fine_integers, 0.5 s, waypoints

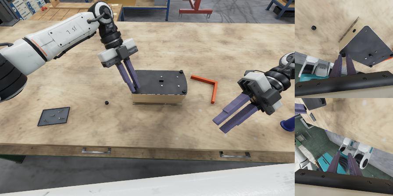R 292 -252 891, -41 76 -50, -45 -65 -62, 30. L 488 13 869, -39 -32 -86, 62 -79 1, 15. Base. Head -5 55. Camera 142 -7 1275, 58 -5 -82, -9 -100 0
29198,-25179,89050,-21681,3084,7437,3043,48754,1289,86901,27146,9345,-7289,1513,0,0,0,-911,9534

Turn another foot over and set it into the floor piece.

29191,-25178,89053,-21681,3084,7429,3043,48718,1384,86132,27144,9356,-7272,1048,-1,1,2,-911,9534
